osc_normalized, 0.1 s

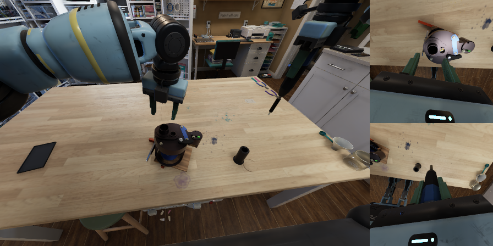R 538 -388 385, 0 0 -100, 39 -92 0, 32. L 513 25 279, 7 17 -98, -29 -94 -18, 56. Base. Head -6 45. Camera 200 -9 540, 70 -8 -71, -11 -99 0

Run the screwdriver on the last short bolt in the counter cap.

[0.000, 0.000, 0.000, 0.000, 0.000, 0.000, 0.98, -0.001, -0.006, -0.050, 0.000, 0.000, 0.000, -0.02, 0.000, 0.000, 0.000, 0.000, 0.000]
